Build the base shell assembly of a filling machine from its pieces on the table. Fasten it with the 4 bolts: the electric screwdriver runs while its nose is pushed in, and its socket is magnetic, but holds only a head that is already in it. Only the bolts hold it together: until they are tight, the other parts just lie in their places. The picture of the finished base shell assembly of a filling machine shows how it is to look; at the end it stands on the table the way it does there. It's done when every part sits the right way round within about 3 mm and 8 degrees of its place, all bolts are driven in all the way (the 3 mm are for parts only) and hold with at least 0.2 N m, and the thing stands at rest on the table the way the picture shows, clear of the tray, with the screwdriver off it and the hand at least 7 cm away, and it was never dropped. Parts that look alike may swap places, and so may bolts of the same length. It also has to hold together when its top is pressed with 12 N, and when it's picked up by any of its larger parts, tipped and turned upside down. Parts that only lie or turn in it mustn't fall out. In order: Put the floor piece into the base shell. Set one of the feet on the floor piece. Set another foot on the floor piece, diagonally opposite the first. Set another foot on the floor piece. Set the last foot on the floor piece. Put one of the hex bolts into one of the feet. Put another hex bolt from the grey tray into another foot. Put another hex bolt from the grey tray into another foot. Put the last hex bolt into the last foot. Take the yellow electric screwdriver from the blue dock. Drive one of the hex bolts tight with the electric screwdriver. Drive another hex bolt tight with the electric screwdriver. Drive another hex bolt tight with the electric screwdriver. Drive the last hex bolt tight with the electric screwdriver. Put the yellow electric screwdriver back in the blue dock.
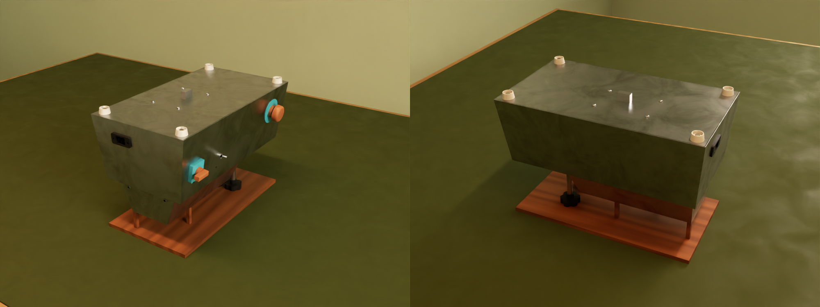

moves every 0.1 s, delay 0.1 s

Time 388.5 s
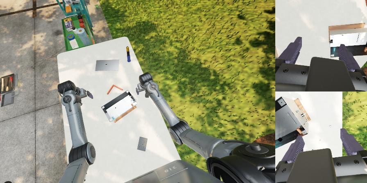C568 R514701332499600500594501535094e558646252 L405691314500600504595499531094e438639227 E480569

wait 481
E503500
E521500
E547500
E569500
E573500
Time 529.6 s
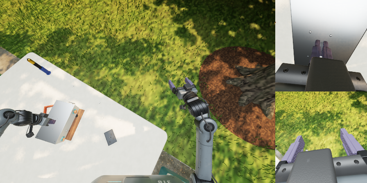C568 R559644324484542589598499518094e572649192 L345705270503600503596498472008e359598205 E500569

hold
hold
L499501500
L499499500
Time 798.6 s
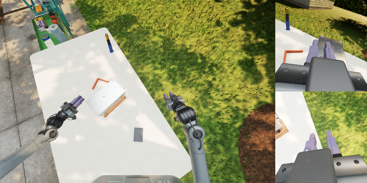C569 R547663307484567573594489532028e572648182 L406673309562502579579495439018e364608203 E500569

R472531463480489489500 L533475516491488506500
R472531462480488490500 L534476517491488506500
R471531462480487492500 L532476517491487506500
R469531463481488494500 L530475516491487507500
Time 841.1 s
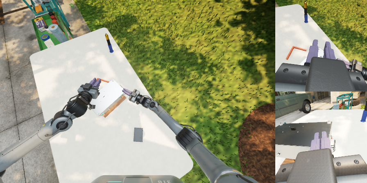C569 R470696328413505550550494587006e562644242 L441644329518539590598501480018e365610213 E500569

R500501499
hold
hold
hold
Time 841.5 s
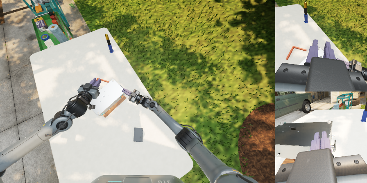C569 R470697328414505550550494587006e562644242 L441644329518539590598501480018e365610213 E500569

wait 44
R500501501
hold
R500501500
R500502499
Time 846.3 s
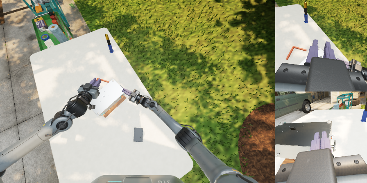C569 R469697328413505550550494587006e562644242 L441644329518539590598501480018e365610213 E500569

hold
R500500500
hold
hold
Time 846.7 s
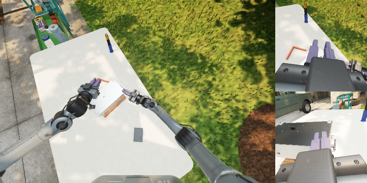C569 R470697328413505550550494587006e562644242 L441644329518539590598501480018e365610213 E500569

hold
hold
hold
hold
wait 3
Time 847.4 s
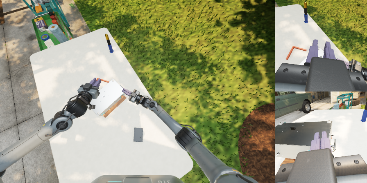C569 R470697328413505550550494587006e562644242 L441644329518539590598501480018e365610213 E500569

hold
hold
hold
hold
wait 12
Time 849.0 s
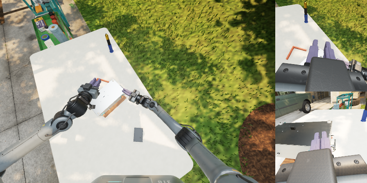C569 R470697328414505550550494587006e562644242 L441644329518539590598501480018e365610213 E500569

hold
hold
hold
hold
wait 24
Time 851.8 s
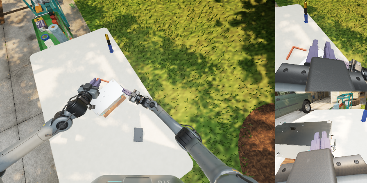C569 R470697328414505550550494587006e562644242 L441644329518539590598501480018e365610213 E500569

hold
hold
hold
hold
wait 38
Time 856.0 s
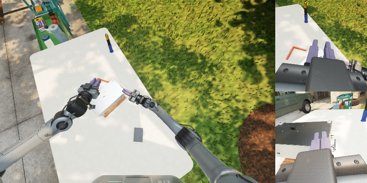C569 R470697328414505550550494587006e562644242 L441644329518539590598501480018e365610213 E500569

hold
hold
hold
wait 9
R500500500500500501515
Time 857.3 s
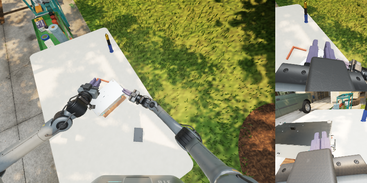C569 R470697328414505550550494587006e562644242 L441644329518539590598501480018e365610213 E500569

R500500500500500501512
hold
hold
hold
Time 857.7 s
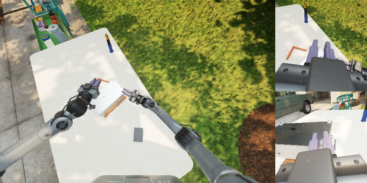C569 R470697328413504550550495587014e561644242 L441644329518539590598501480018e365610213 E500569

R502493498
R506485495499500499500
R512480487494501497500
R515477478489502495500
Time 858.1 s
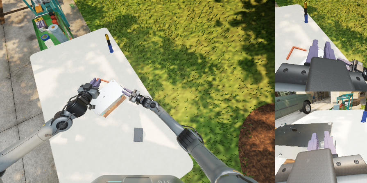C569 R471694327414505550550495587018e565645239 L441644329518539590598501480018e365610213 E500569

R518484466485503493500
R520495458483504492500e536503461
R520504454481505492500
R519510453479506491494
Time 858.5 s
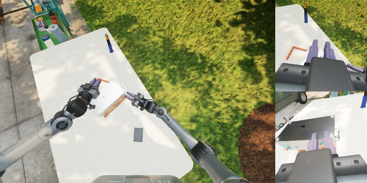C569 R479688314418525551554508584018e581648223 L441644329518539590598501480018e365610213 E500569

R517516453479508490500
R517521453478510489500
R516525452478511488504
R516527453478512487500
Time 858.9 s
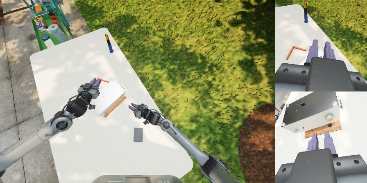C569 R487694293429552548566525571016e589647207 L441644329518539590598501480018e365610213 E500569

R515528455479513487500
R514530456480514487500
R514533456481516486500
R513534457482516486500
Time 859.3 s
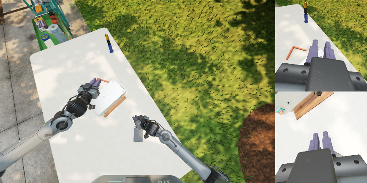C569 R494706273451578538583529547012e588647194 L441644329518539590598501480018e365610213 E500569

R513536458484516486500e490502493
R515537460486515486500
R515539463487515486500
R513540466489514487500
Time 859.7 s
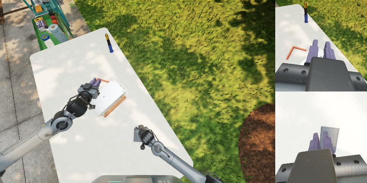C569 R499719257474592527595521522012e584647190 L441644329518539590598501480018e365610213 E500569

R509539475491512489500
R506538484493510491500
R503531492496506494500
R501522496498502497500
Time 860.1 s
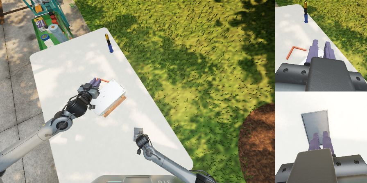C569 R504739244497599514600503499012e575650191 L441644329518539590598501480018e365610214 E500569

R501512499
hold
hold
hold
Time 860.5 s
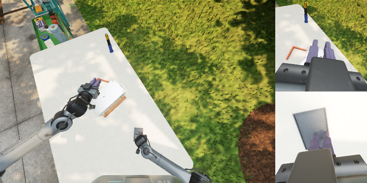C569 R504745243500599513600501497012e571650192 L441644329518539590598501480018e365610213 E500569

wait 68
R500502500
R500505499500498500500
R500506499
R500506500
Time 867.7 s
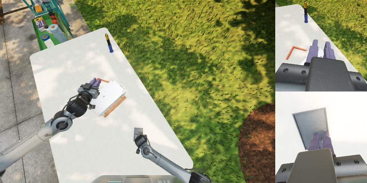C569 R504746243500599513600501498012e571650192 L441644329518539590598501480018e365610213 E500569

R499504501
hold
R500500500
R501500500500499500488
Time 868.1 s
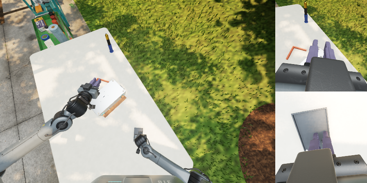C569 R504748243499599513600501499012e570651192 L441644329518539590598501480018e365610213 E500569

hold
hold
R499500500
hold
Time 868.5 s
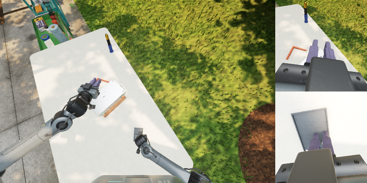C569 R504748243499599513600501499012e570651192 L441644329518539590598501480018e365610213 E500569

hold
hold
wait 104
R500497500
R500488500501500500500e510499503
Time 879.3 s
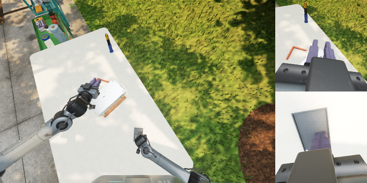C569 R504748243499599513600501499006e570651192 L441644329518539590598501480018e365610213 E500569

R501476504505499501500
R503463512511497502500
R506456520517495503500
R510456529522494504500
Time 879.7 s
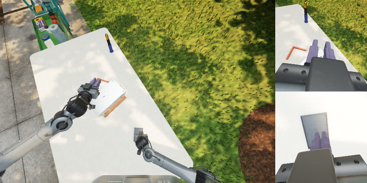C569 R505735246496597524600503503006e578650195 L441644329518539590598501480018e365610213 E500569

R514459537525493504500
R515461543527492503500
R516464547529493503500
R517467550531493502500
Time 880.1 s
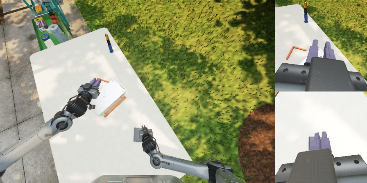C569 R511717262487581557599505516006e593646205 L441644329518539590598501480018e365610213 E500569

R518468550532493502500e517492516
R517468549532494502500
R517468548531495501500
R517468546529496500500
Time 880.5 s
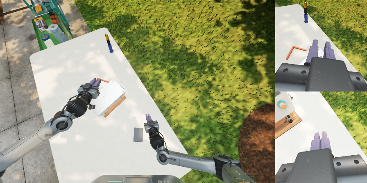C569 R517705280479552583597500525006e600642211 L441644329518539590598501480018e365610213 E500569

R518469544527497500500e502496517
R518471541523498500500
R515475535518499500500
R510482524512499500500
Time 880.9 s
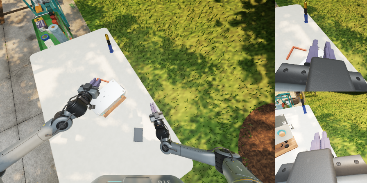C569 R526691301474512596595488527006e602641218 L441644329518539590598501480018e365610213 E500569

R506488514507500500500
R503494507
R501498502501500501500
R500500500
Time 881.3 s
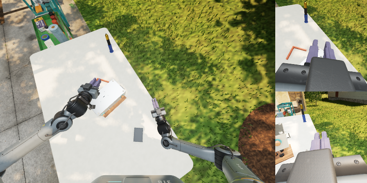C569 R528686307474503596595486526006e602640220 L441644329518539590598501480018e365610213 E500569

hold
hold
B500498502
B500495506
B499492511
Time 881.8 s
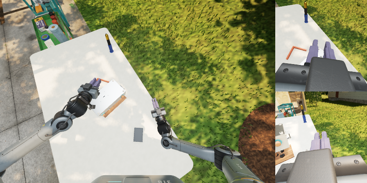C569 R528686307473503596595486527006e602640221 L441644329518539590598501480018e365610213 E500569

B498489516
B498485521
B498481525
B498477529
